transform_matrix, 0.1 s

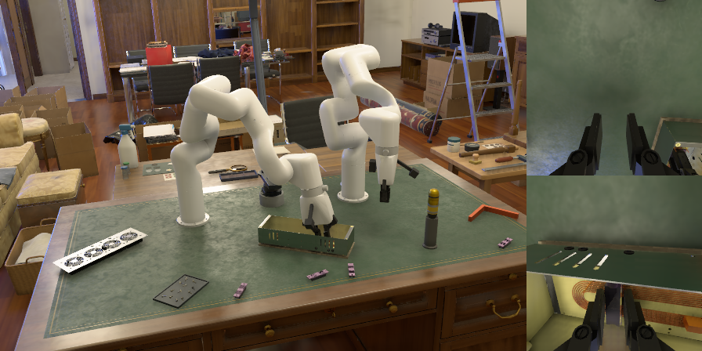R 414 71 47, 13 16 -98, -56 -80 -21, 20. L 380 311 148, 0 0 -100, 86 -51 0, 26. Camera 1867 -446 856, -91 20 -36, 24 97 -5
right matrix: 0.817 -0.562 0.133 0.414 -0.577 -0.801 0.161 0.071 0.016 -0.208 -0.978 0.047; gripper: 0.020
left matrix: 0.513 0.858 0.000 0.380 0.858 -0.513 0.000 0.311 0.000 0.000 -1.000 0.148; gripper: 0.026

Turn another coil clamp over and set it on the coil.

right matrix: 0.816 -0.562 0.135 0.415 -0.577 -0.800 0.162 0.071 0.017 -0.210 -0.978 0.047; gripper: 0.030
